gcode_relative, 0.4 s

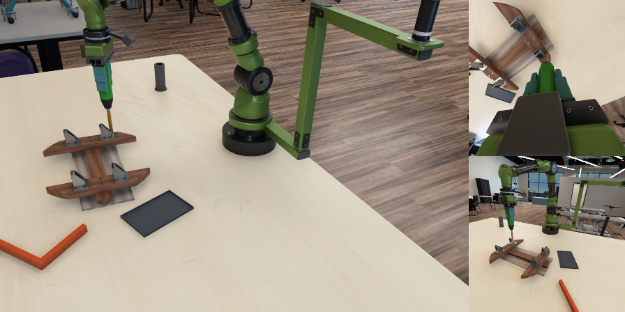R 384 -156 200, 0 1 -100, -50 -87 0, 33. Camera 602 977 674, -42 -74 -54, -88 47 3

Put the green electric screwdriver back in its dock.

G91 G1 X0.0 Y0.0 Z0.0 A0.0 B0.0 C0.0 S0.0
